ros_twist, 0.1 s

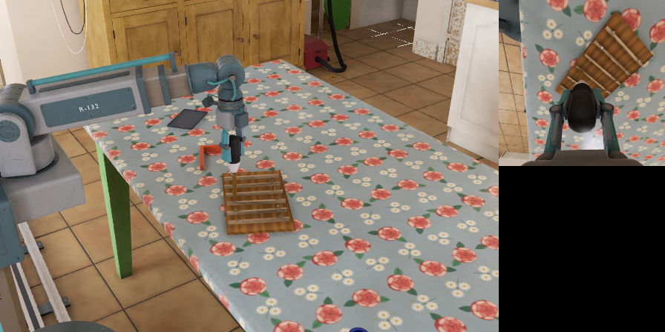R 535 -189 173, 1 0 -100, 97 26 1, 36. Base. Camera -124 -1386 914, 44 75 -50, 86 -52 -2

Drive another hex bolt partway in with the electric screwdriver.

twist: {linear: {x: 0.000, y: 0.000, z: -0.009}, angular: {x: 0.00, y: 0.00, z: 0.00}}
gripper: {position: 0.020}
cmd_vel: {linear: {x: 0.000, y: 0.000}, angular: {z: 0.00}}
